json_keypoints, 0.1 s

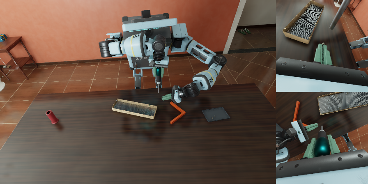R 460 59 273, 1 0 -100, -27 -96 0, 34. L 474 97 72, -22 -82 -52, -97 21 9, 2. Base. Camera 1240 -22 887, -72 -5 -69, 0 100 -8
{"right": {"points": [458.7, 58.6, 392.5, 467.1, 84.8, 272.6, 452.2, 32.8, 272.4]}, "left": {"points": [500.1, 195.9, 134.4, 463.0, 99.3, 72.7, 484.2, 94.8, 70.9]}, "base": [0.0, 0.0, 0.000]}

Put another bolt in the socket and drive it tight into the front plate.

{"right": {"points": [458.7, 58.6, 391.5, 465.1, 77.9, 271.6, 454.2, 39.7, 271.4]}, "left": {"points": [496.2, 179.0, 133.5, 458.2, 82.2, 72.7, 477.5, 76.8, 72.5]}}
